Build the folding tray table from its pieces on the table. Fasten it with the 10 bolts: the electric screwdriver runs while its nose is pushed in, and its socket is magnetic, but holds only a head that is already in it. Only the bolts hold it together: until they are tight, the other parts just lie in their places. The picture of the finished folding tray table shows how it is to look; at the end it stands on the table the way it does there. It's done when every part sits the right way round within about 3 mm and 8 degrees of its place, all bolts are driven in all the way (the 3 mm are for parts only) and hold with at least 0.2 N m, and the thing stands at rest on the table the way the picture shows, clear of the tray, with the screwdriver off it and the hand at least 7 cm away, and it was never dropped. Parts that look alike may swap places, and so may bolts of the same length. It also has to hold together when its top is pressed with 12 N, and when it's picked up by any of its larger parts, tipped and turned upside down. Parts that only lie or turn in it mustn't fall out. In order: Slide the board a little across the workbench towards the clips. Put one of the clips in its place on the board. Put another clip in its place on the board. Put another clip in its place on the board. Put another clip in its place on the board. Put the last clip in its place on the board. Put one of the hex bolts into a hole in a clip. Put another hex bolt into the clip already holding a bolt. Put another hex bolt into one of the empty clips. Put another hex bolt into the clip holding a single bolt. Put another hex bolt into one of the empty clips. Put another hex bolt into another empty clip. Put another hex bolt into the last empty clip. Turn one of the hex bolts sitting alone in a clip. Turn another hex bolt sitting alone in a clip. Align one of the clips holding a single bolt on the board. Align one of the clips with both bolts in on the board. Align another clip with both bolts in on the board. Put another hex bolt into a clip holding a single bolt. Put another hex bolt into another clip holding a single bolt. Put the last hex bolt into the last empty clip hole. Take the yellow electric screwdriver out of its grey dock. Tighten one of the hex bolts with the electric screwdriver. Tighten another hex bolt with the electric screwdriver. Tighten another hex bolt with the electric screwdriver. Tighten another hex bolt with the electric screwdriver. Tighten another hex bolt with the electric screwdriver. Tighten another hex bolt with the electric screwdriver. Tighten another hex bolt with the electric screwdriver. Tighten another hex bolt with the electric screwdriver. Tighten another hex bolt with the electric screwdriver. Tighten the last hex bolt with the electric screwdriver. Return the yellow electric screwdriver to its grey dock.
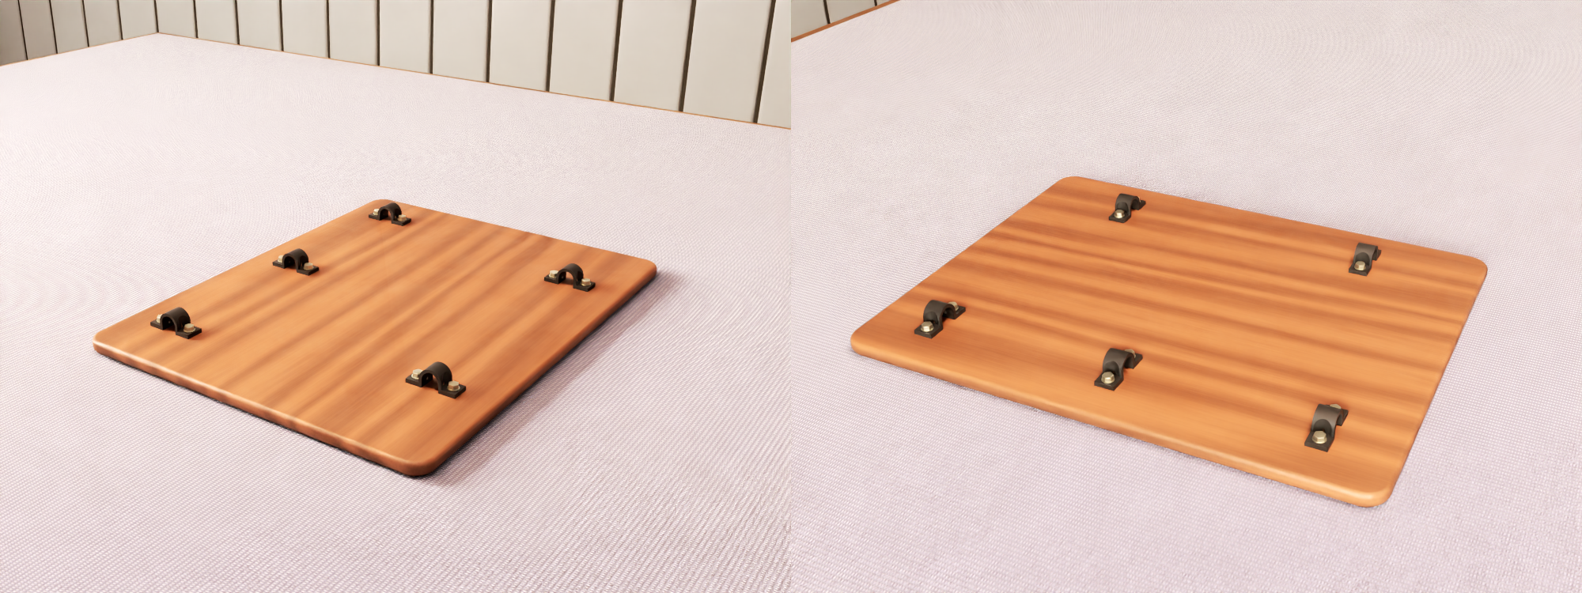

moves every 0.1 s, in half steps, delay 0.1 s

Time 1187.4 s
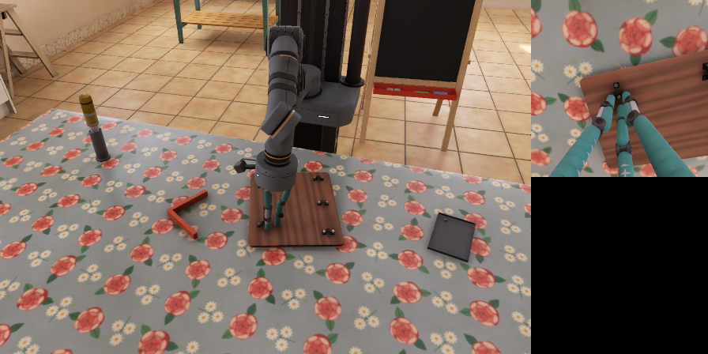C537 R502687447492600500449496586018e512589501

hold
hold
hold
hold
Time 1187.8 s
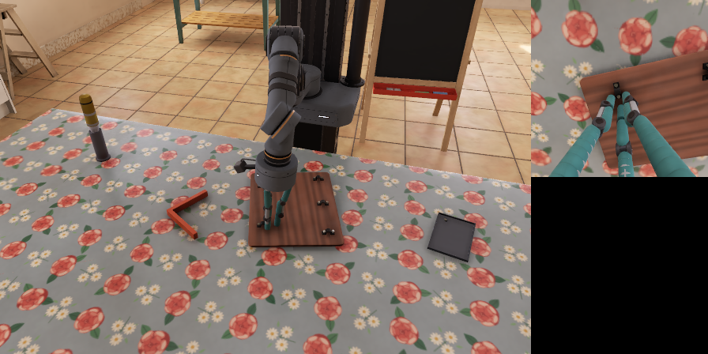C537 R502687447492600500449496586018e512589501

hold
hold
hold
hold
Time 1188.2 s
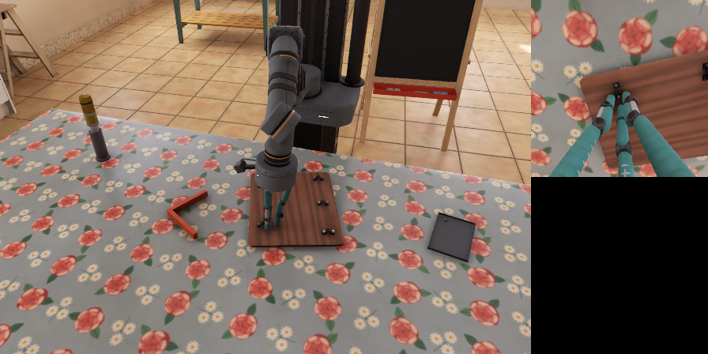C537 R502687447492600500449496586018e512589501

hold
hold
hold
hold
